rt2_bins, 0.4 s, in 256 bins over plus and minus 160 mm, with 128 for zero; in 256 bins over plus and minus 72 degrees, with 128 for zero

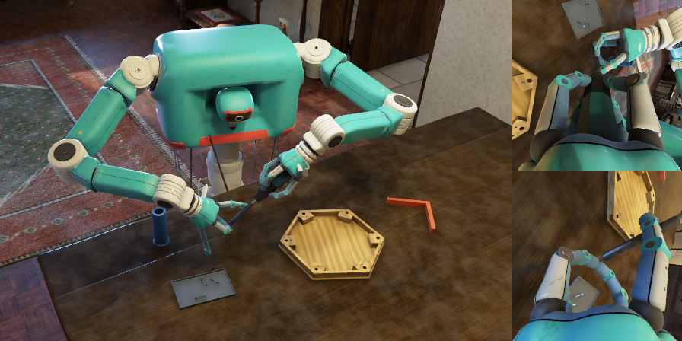R 435 -99 102, 0 71 -71, 97 16 16, 0, tips 0 -5 110, 75 0 122, 0 6 110, -85 0 117. L 430 9 214, 0 -70 -71, 47 -63 62, 26, tips 0 20 121, 19 0 122, 0 -20 122, -20 0 122. Base. Camera 1527 -386 1104, -77 25 -58, 28 96 4

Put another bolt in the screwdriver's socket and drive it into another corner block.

0 128 128 128 128 128 128 255 128 128 128 128 128 128 128 128 128 128 128 128 128 129 128 130 109 108 232 128 128 128 128 128 127 128 128 128 128 128 128 128 128 128
